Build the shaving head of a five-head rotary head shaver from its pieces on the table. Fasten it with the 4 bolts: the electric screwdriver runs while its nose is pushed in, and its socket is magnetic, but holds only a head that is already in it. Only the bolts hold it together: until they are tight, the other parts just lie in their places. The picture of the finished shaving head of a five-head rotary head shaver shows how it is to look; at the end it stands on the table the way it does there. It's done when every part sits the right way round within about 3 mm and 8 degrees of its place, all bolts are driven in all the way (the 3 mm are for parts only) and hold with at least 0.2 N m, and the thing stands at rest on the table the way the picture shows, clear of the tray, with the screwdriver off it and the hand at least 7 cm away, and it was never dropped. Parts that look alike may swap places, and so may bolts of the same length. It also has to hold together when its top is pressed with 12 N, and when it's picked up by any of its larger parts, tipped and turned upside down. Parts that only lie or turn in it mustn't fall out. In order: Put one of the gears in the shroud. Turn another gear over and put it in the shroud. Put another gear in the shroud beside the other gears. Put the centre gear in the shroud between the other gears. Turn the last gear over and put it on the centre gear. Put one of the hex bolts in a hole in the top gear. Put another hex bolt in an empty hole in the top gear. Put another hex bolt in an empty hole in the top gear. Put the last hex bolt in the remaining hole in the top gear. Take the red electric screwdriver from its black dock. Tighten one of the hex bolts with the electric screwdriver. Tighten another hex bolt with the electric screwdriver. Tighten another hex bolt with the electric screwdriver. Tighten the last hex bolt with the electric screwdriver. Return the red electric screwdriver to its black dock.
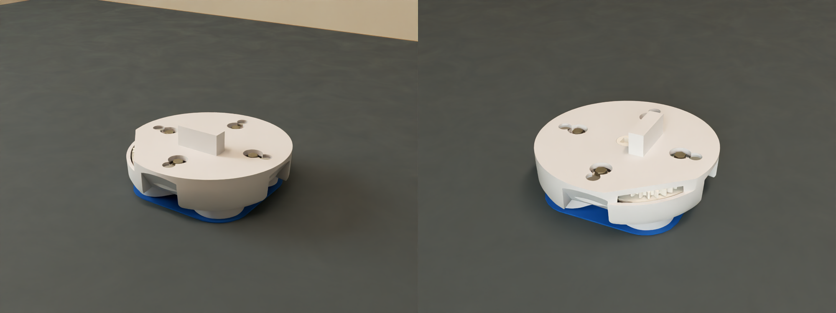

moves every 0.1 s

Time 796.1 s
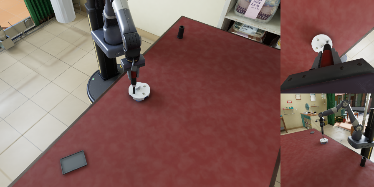C552 R491700433501600500408501461030e468610508

hold
R499504500
R499505500
hold
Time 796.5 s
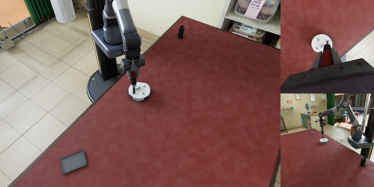C552 R491700433501600500408501460031e468610508

R499504500
hold
hold
hold
R499505500
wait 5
R499503501499497501500
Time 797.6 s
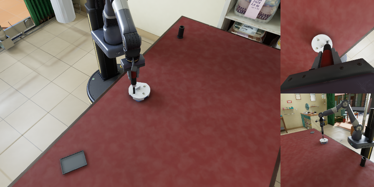C552 R491700433501600500408501460031e468610508

R499501501499495501500
R499496500500496500500
R499491500500497500500
R499492500
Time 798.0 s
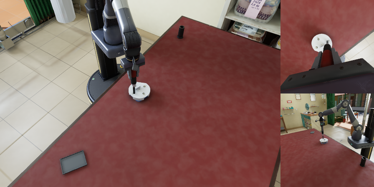C552 R491698433501600500411501455031e468610509

hold
hold
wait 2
R500498501
R500495501500501500500
